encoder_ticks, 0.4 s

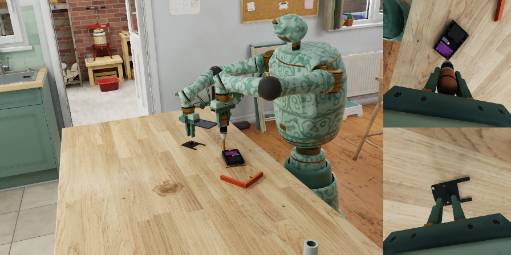R joints 88 29 -88 72 113 -98 47, 590 -184 819, -2 3 -100, -45 89 4, 22. L joints 106 15 -96 93 126 -102 34, 485 14 927, 0 -2 -100, 97 25 0, 35. Torso joints 257. Base. Camera 1096 1550 1566, -26 -89 -37, -95 31 -6
3050,2375,1046,2865,3333,930,2580,22,3251,2215,960,3110,3480,891,2439,35,257,0,0,2048

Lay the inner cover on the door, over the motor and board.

3050,2375,1046,2865,3333,930,2581,22,3237,2210,974,3031,3543,866,2375,0,257,0,0,2048
